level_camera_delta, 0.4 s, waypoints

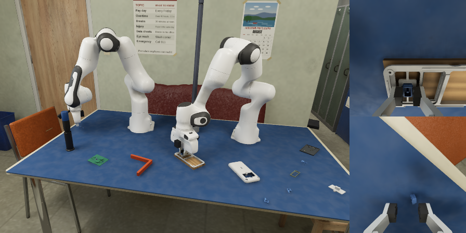R -656 630 1459, 0 100 0, -47 0 89, 30. L 62 654 1139, 0 100 0, 59 0 -81, 14. Camera 681, 1 36 93, 100 -2 0

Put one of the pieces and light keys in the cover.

R501502503500499500496 L500497500500500500515
